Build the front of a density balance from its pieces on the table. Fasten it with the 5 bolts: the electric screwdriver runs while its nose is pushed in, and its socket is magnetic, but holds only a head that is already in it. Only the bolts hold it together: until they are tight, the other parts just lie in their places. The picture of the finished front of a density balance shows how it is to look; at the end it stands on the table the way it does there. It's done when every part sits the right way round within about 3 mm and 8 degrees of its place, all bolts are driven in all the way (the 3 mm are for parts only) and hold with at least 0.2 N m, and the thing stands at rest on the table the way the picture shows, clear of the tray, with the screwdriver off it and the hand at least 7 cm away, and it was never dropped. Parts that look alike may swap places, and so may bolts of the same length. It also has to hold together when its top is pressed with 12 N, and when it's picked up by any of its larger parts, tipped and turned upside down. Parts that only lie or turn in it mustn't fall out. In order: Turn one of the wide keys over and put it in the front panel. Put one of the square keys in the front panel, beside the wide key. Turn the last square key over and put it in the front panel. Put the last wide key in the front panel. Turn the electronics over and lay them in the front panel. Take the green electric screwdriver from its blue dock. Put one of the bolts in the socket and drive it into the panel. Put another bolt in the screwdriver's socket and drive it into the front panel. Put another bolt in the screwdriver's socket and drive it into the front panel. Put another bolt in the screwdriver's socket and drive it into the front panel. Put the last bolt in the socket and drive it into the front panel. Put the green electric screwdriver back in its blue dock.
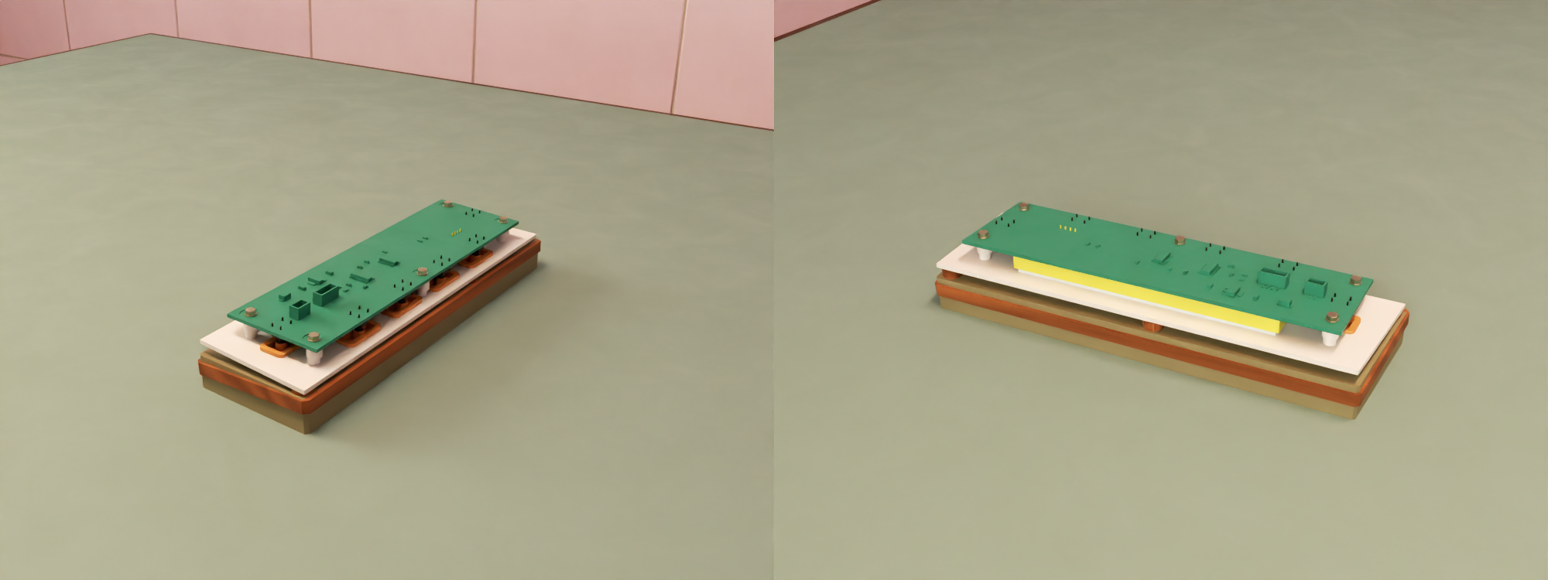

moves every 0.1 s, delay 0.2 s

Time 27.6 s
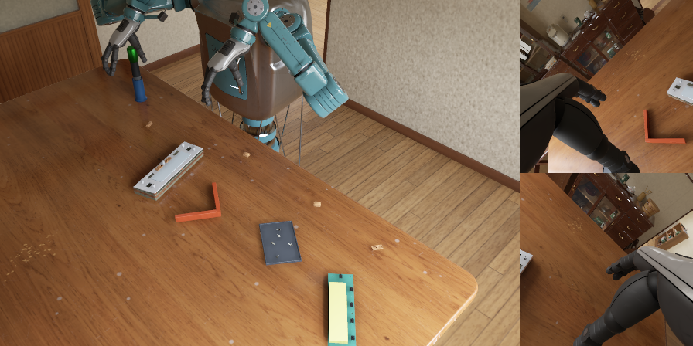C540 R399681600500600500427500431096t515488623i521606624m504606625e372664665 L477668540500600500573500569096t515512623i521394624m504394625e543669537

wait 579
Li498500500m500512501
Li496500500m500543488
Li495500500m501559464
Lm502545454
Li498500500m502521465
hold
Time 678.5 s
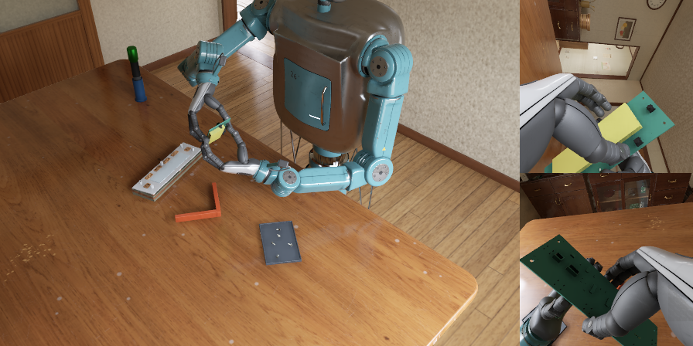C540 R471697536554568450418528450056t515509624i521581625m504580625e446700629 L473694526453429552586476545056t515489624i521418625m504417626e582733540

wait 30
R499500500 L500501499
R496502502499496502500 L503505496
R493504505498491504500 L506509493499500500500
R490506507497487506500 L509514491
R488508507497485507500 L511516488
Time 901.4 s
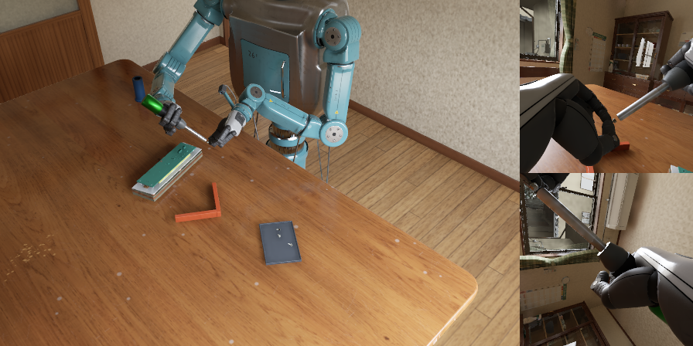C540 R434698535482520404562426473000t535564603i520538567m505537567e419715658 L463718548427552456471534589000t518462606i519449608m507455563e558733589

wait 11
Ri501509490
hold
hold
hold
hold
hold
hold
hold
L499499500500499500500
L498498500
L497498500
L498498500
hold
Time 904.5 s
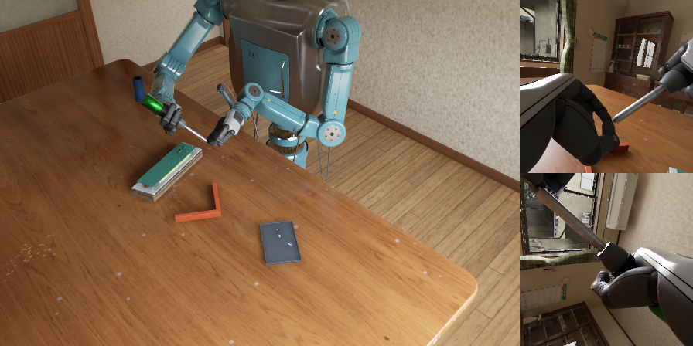C540 R434698535482520404562426473000t535564603i520538568m505537567e419715658 L462718548427552456471534589000t518462606i519449608m507455563e556733589

L501499501
Ri501509489 L501499500
hold
L500500499
L500500499
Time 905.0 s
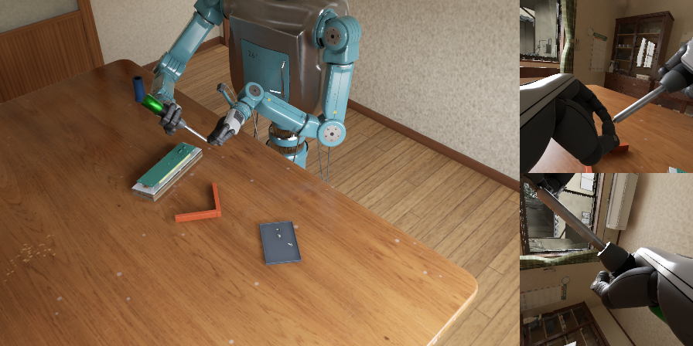C540 R434698535482520404562426473000t535564603i520538568m505537567e419715658 L462717548427552456471534589000t518462606i519449608m507455563e556733589

L500500499
L499501499
L499500500
L500499501
hold
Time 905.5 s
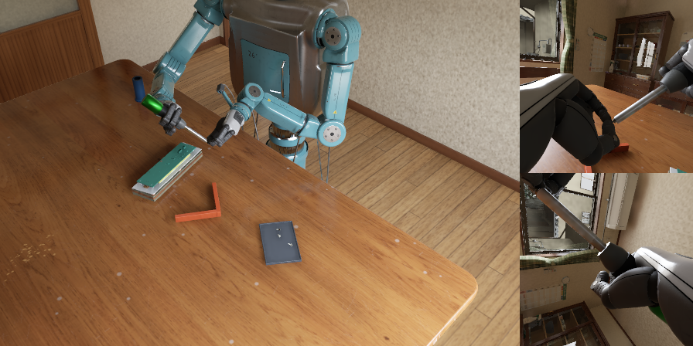C540 R434698535482520404562426473000t535564603i520538567m505537567e419715658 L462718547427552456471534589000t518462606i519449608m507455563e556733589

L499499501
hold
hold
L501500500
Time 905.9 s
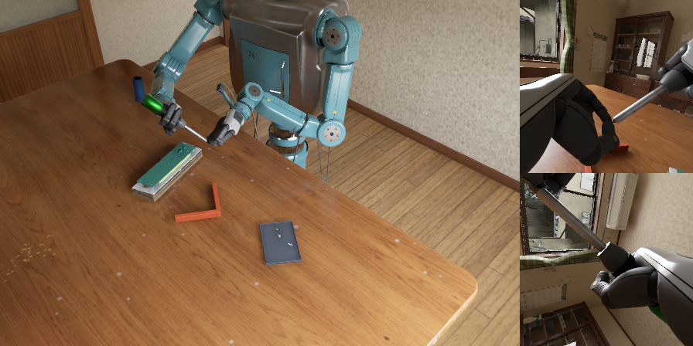C540 R434698535482521404562426473000t535564603i520538567m505537567e418714658 L462717548427552456471534589000t518462606i519449608m507455563e556733589

L502501500
L504503500
L505504500
L505505500
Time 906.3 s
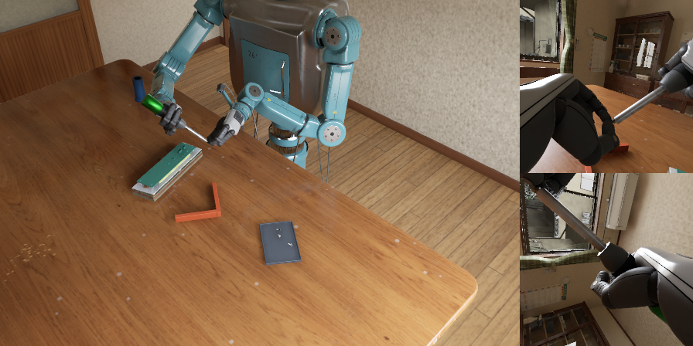C540 R434698535482521404562426473000t535564603i520538567m505537567e418714658 L462718548427552456471534589000t518462606i519449608m507455563e556733589

L505505500
L504504500
L502502500
hold
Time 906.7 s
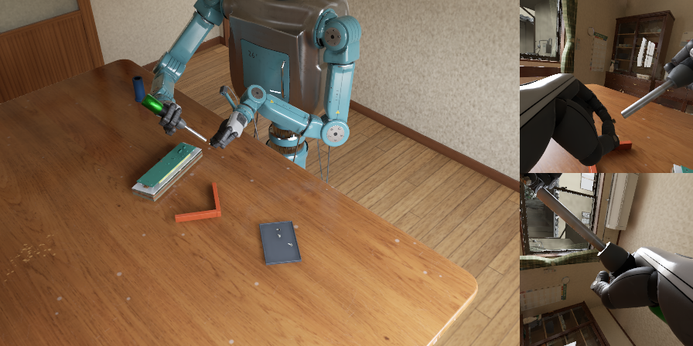C540 R434698535482520404562426473000t535564603i520538567m505537567e419715658 L464720548427552456471534589000t518462606i519449608m507455563e559734590

hold
hold
hold
hold
hold
hold
hold
Lt501496498
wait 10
Ri502509490
hold
hold
hold
hold
hold
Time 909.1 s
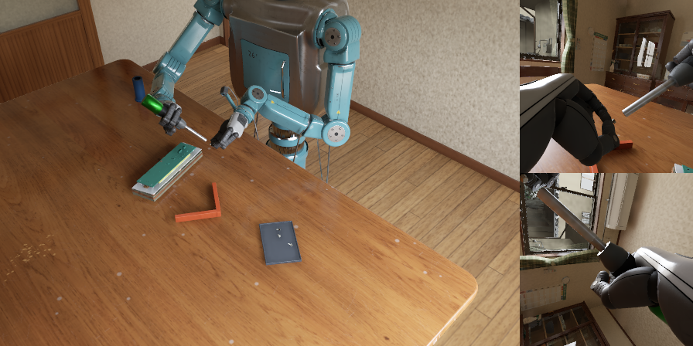C540 R434698535482520404562426473000t535564603i520538568m505537567e419715658 L465720548427552456471534589000t518462606i519449608m507455563e559734590

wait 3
Ri501509489
hold
L499499500
L498498500
L497497500
L497496500
L497496500499501500500
L498496501
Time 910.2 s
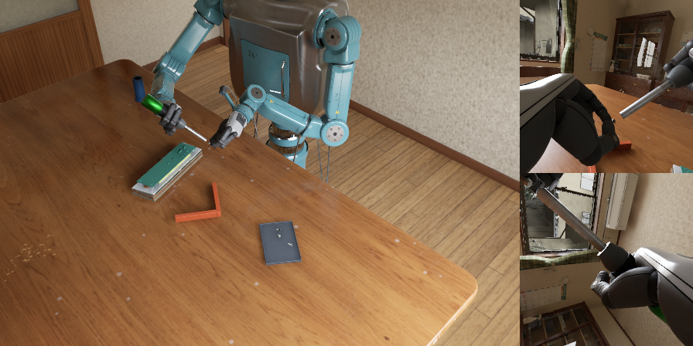C540 R434698535482520404562426473000t535564603i520538567m505537567e419715658 L464719548427552456471534589000t518462606i519449608m507455563e558734590

L498497501
L498498501
L498498500
hold
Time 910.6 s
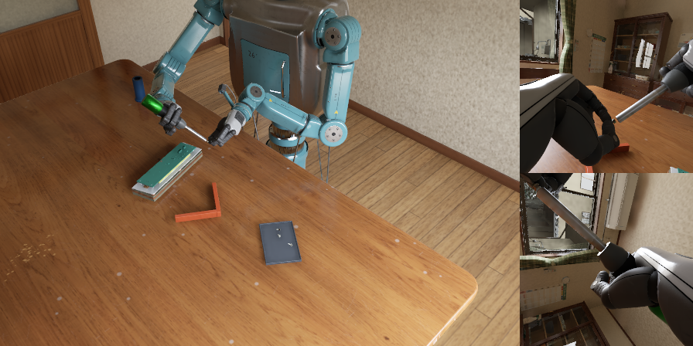C540 R434698535482520404562426473000t535564603i520538567m505537567e419715658 L463718548427552456471535589000t518462606i519449608m507455563e557733589

L499499500
L499499500
Ri501509489
L499499499
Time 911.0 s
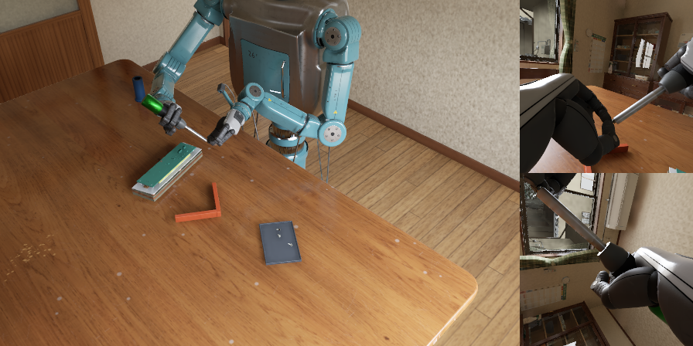C540 R434698535482520404562426473000t535564603i520538567m505537567e419715658 L462717548427552456471535589000t518462606i519449608m507455563e556733589

L499500500
hold
L499500501
L500500501
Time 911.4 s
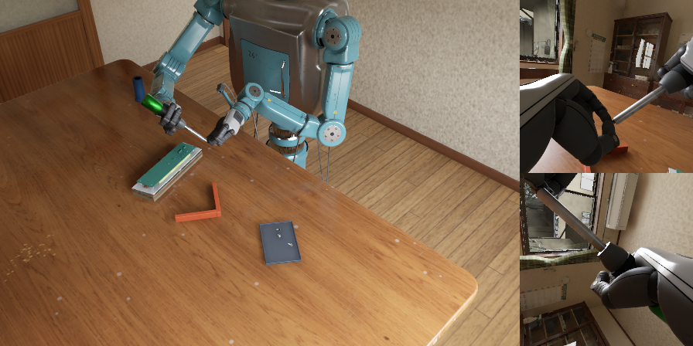C540 R434698535482521404562426473000t535564603i520538567m505537567e418714658 L462717548427552456471535589000t518462606i519449608m507455563e556733589

L500499501
L501499501
L501498501
hold
L500499499
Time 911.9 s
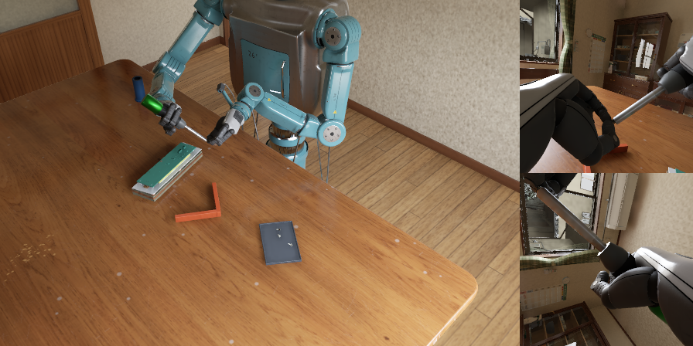C540 R434698535483521404562426473000t535564603i520538567m505537567e418714658 L462717548427552456471535589000t518462606i519449608m507455563e556733590

hold
L499500499e499498496
hold
L499500500
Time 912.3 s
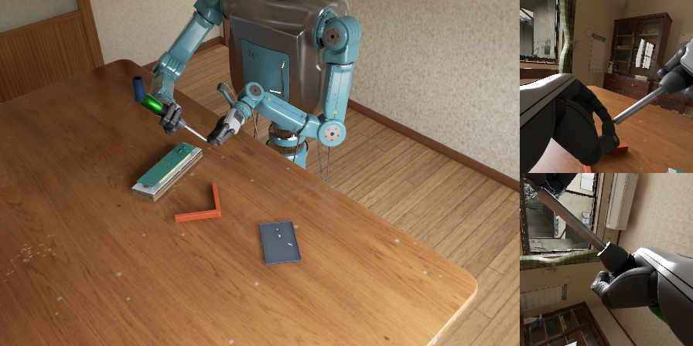C540 R434698535483521404562426473000t535564603i520538567m505537567e418714658 L462717548427552456471535589000t518462606i519449608m507455563e556733590

hold
hold
L498499500
hold
L499499500
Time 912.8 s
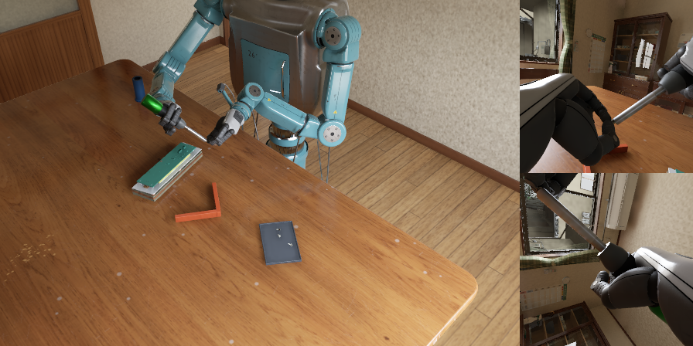C540 R434698535483521404562426473000t535564603i520538567m505537567e418714658 L462717548427552456471535589000t518462606i519449608m507455563e556733589

L501500500
L502501500
L503503500
L505504500
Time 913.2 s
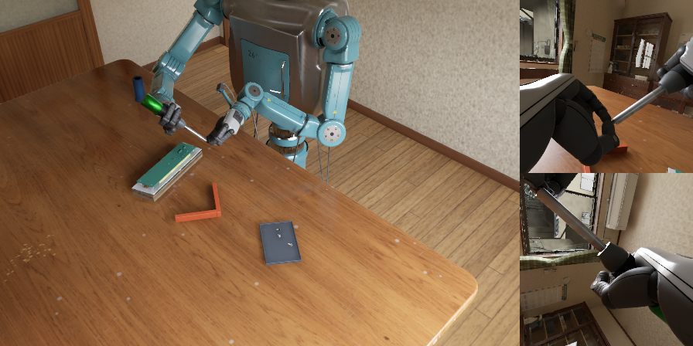C540 R434698535483521404562426473000t535564603i520538567m505537567e418714658 L462717548427552456471535589000t518462606i519449608m507455563e556733589

L507505499
Ri501510490 L506505499
L503503500
L501501500
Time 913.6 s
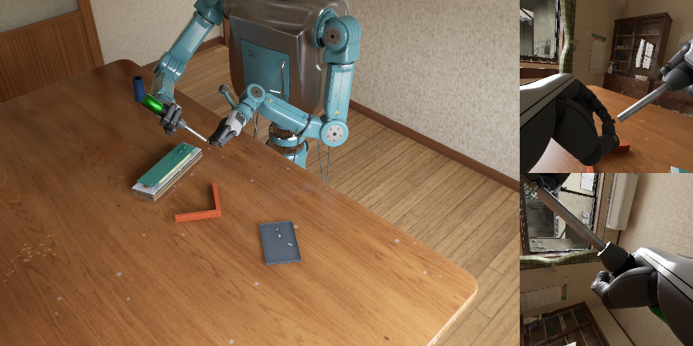C540 R434698535482520404562426473000t535564603i520538567m505537567e419714658 L464718548427552456471535589000t518462606i519449608m507455563e559733589

Rm500507491
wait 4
Ri501509489
hold
hold
hold
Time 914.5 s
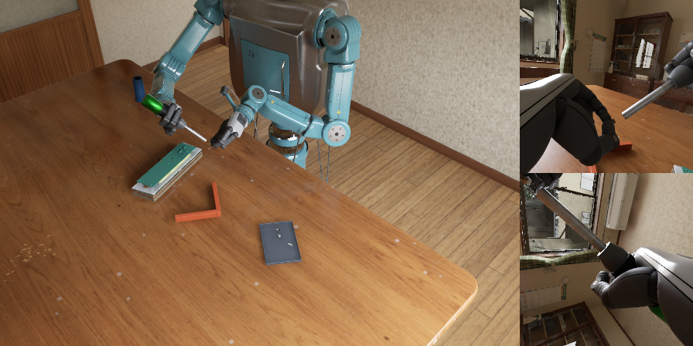C540 R434698535482520404562426473000t535564603i520538568m505537567e419715658 L464719547427552456471535589000t518462606i519449608m507455563e560733589

hold
hold
hold
Ri502509490
hold
hold
hold
Rm500508492
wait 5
L499499496500500499500
L497497491
Ri501509489 L496495488500499499500
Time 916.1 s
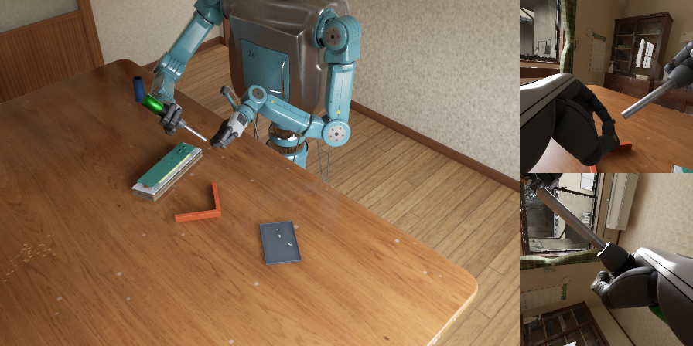C540 R434698535482520404562426473000t535564603i520538568m505537567e419715658 L464719547427552456471535589000t518462606i519449608m507455563e560733589

Rm501508492 L496496489501499498500
L498498493t501496498
L500499497
hold
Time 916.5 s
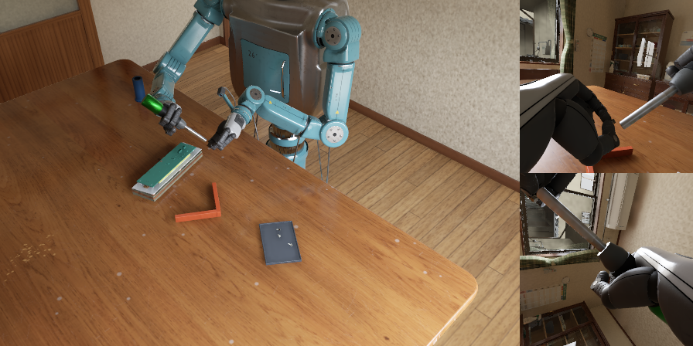C540 R434698535482520404562426473000t535564603i520538567m505537567e419715658 L463718543428554456471535589000t518462606i519449608m507455563e557732587

Rm500508492
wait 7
Rm499508492
hold
Ri501509490
hold
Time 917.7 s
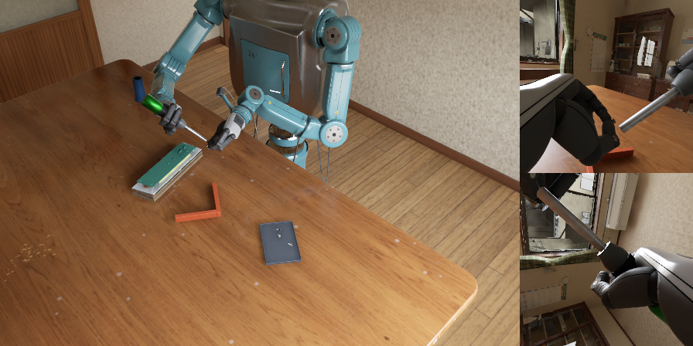C540 R434698535482520404562426473000t535564603i520538567m506537567e419715658 L463718542428554456472535589000t518462606i519449608m507455563e557732586

hold
hold
hold
Rm501507491
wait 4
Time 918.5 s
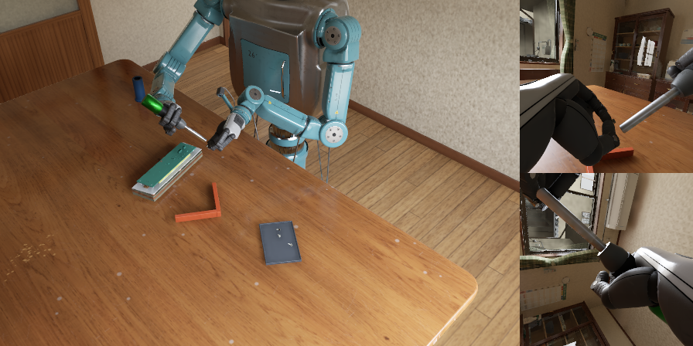C540 R434698535482520404562426473000t535564603i520538568m506537567e419715658 L463718542428554456472535589000t518462606i519449608m507455563e557732586

hold
hold
hold
Rm500508492
hold
hold
hold
hold
hold
Ri501509489
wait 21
L500500504499500500500
L500501508499499501500
L500502511499499502500
L500502512498499502500e501502505
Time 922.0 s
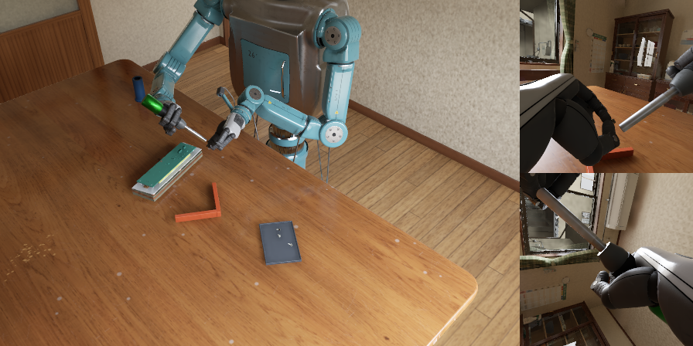C540 R434698535482520404562426473000t535564603i520538567m506537567e419715658 L463718543428554455471536589000t518462606i519449608m507455563e557732587

L500501510
L499500505
L499499502
hold
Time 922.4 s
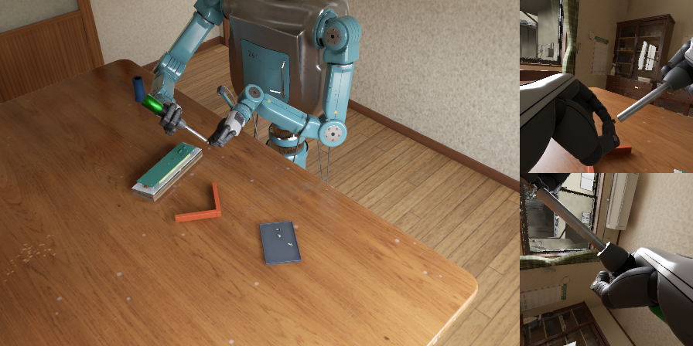C540 R434698535482520404562426473000t535564603i520538567m506537567e419715658 L463718547428551453469537588000t518462606i519449608m507455563e557733589

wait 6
Ri502509490
hold
hold
hold
Rm499507491
hold
hold
hold
hold
Ri501509489m500508492
hold
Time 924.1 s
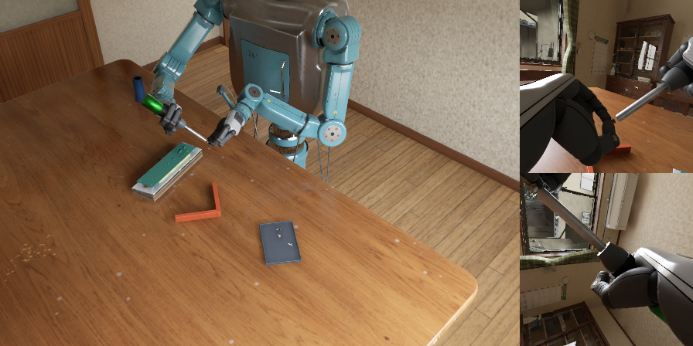C540 R434698535482520404562426473000t535564603i520538567m505537567e419715658 L463718548428551453470537588000t518462606i519449608m507455563e557733589

hold
Rm501508492
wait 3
L499499501
L498498501501501500500
L498498500
L499498499
L499499500
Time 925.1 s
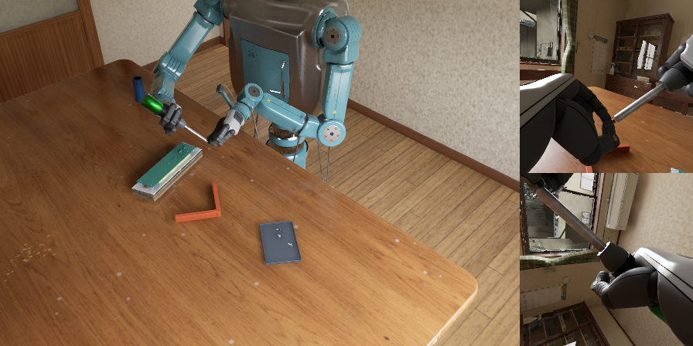C540 R434698535482520404562426473000t535564603i520538567m506537567e419715658 L462718548428552455470536588000t518462606i519449608m507455563e556733589

hold
L500499500
hold
hold
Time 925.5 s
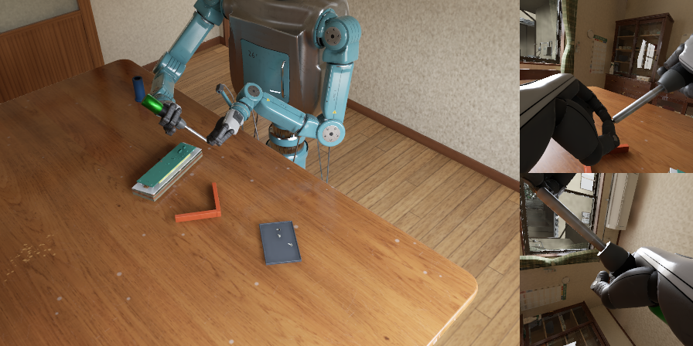C540 R434698535482520404562426473000t535564603i520538567m506537567e419715658 L462717548428552455470536588000t518462606i519449608m507455563e555733589

L500500500
Ri501510490
L499500501
Rm500508492
L500500502
hold
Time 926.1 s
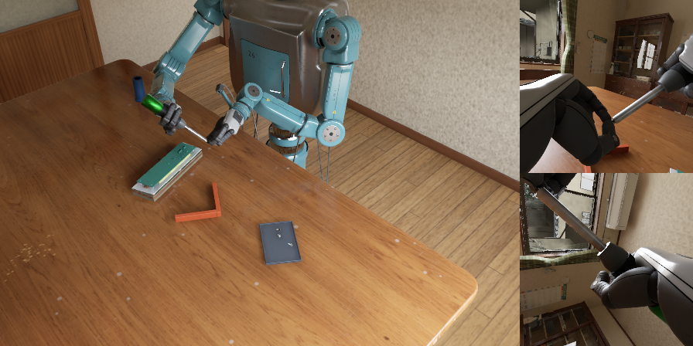C540 R434698535482521404562426473000t535564603i520538568m506538567e419714658 L462717548428552455470536588000t518462606i519449608m507455563e555733589

L501499501
L501499499
hold
Ri501509489m499507491 L500499499
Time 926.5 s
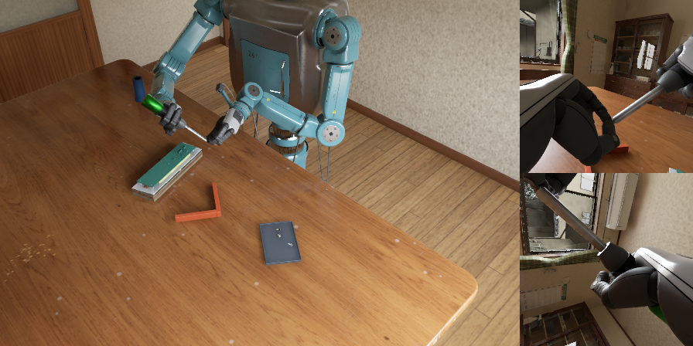C540 R434698535482521404562426473000t535564603i520538568m506538567e418714658 L462717548427552455470536588000t518462606i519449608m507455563e555733590

L499499499
hold
L499500501
hold
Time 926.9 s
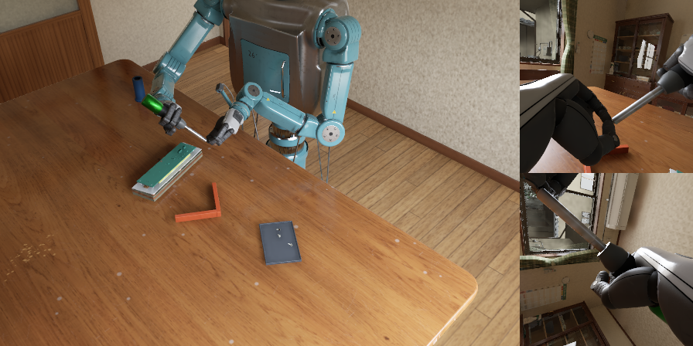C540 R434698535482520404562426473000t535564603i520538567m505537567e419715658 L462717548428552455470536588000t518462606i519449608m507455563e555733589

Rm501508492
L499499500
hold
L500500500
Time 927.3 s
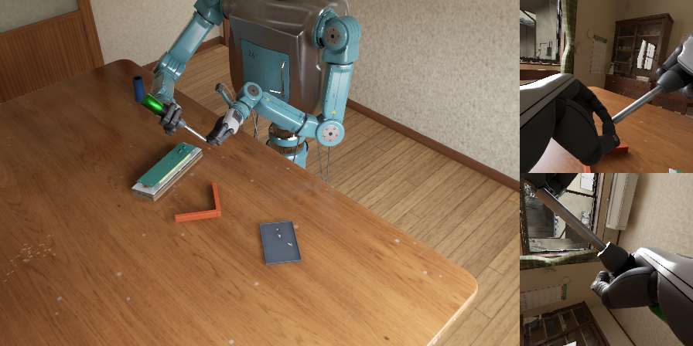C540 R434698535482521404562426473000t535564603i520538567m505537567e419715658 L461717548428552455470536588000t518462606i519449608m507455563e555733590

L502501500
L504503500
L505504500
L506505500
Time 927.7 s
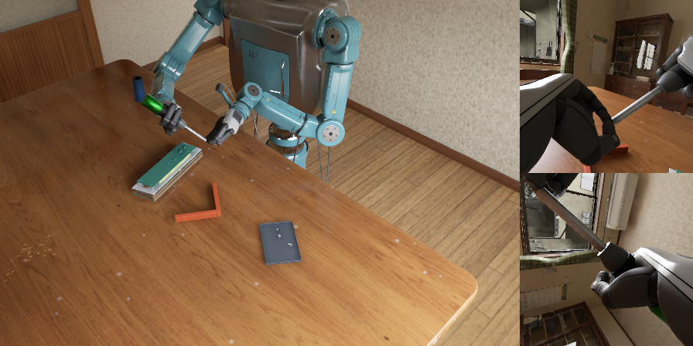C540 R434698535482521404562426473000t535564603i520538567m506537567e418714658 L462717548427552455470536588000t518462606i519449608m507455563e555733590

L506505500t501495498
L504503500t500496498
hold
L500501500
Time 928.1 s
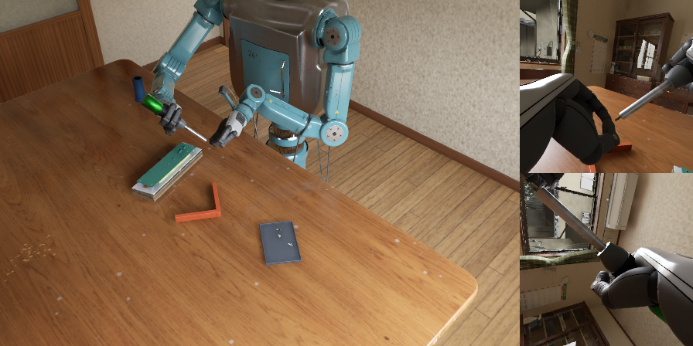C540 R434698535482520404562426473000t535564603i520538567m506537567e419715658 L464719548428552455470536588000t519460606i520450607m507455563e558734590

hold
L500500500
hold
hold
hold
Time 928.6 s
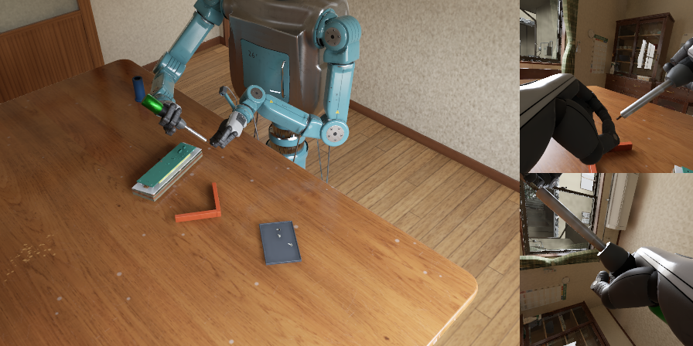C540 R434698535482520404562426473000t535564603i520538567m506537567e419715658 L464719548428552455470536588000t519460606i519450607m507455563e559734590

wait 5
Ri502509490
hold
hold
hold
hold
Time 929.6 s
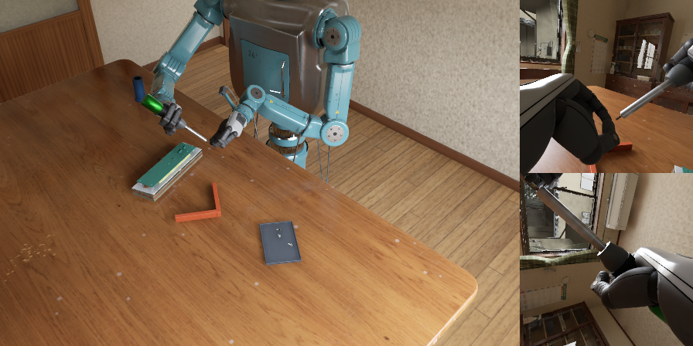C540 R434698535482520404562426473000t535564603i520538568m506537567e419715658 L464719548428552455470536588000t519460606i519450607m507455563e559734590

hold
hold
Rm499508491
hold
Ri501509489
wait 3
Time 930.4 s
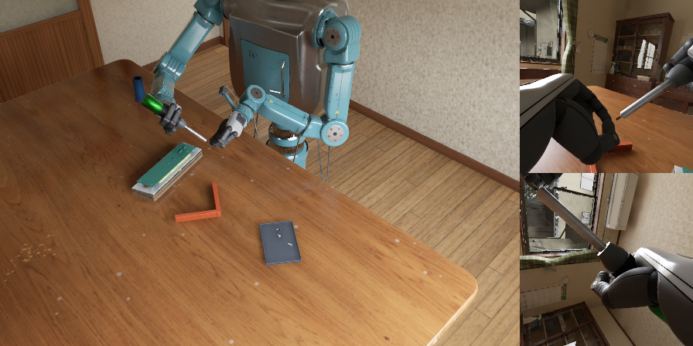C540 R434698535482520404562426473000t535564603i520538567m505537567e419715658 L464719548428552455470536588000t519460606i519450607m507455563e559734590

Rm501508492
hold
hold
hold
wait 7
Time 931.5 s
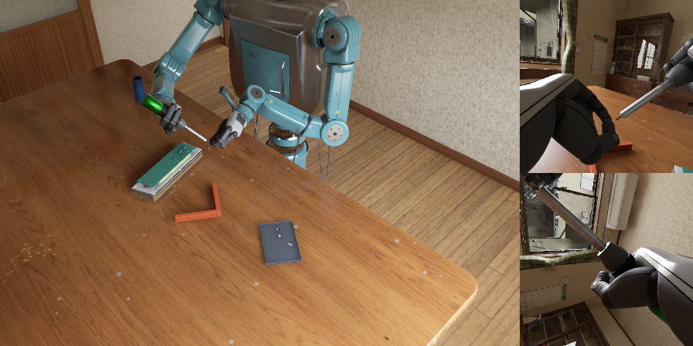C540 R434698535482520404562426473000t535564603i520538567m506537567e419715658 L464719548428552455470536588000t519460606i519450607m507455563e559734590

hold
Ri501510490
hold
hold
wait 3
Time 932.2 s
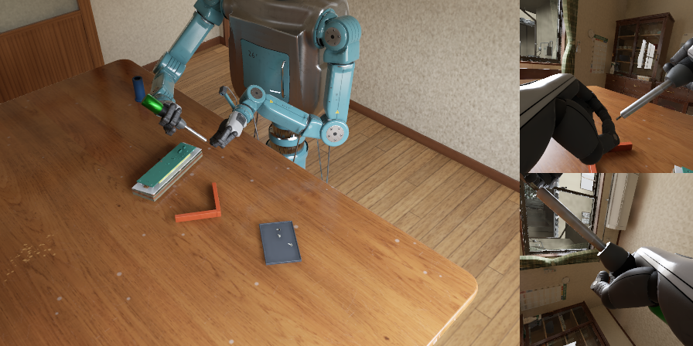C540 R434698535482520404562426473000t535564603i520538568m506538567e419715658 L464719548428552455470536588000t519460606i519450607m507455563e559734590

hold
Rm500508492
hold
Ri501509489
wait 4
Rm500507491
hold
hold
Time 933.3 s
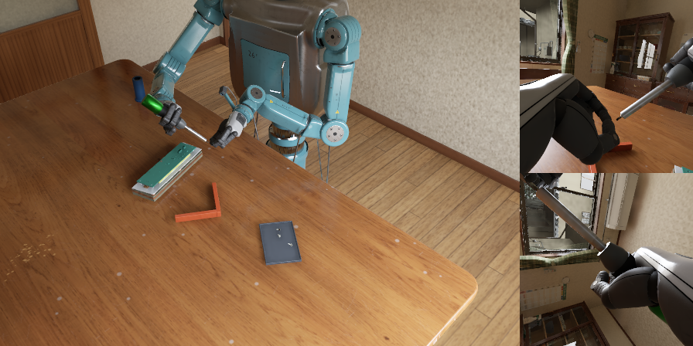C540 R434698535482520404562426473000t535564603i520538568m505538567e419715658 L464719548428552455470536588000t519460606i519450607m507455563e559734590

hold
hold
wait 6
R497498500501500502500 L503501500500501499500
R491497499501501504500 L509504500500503497500
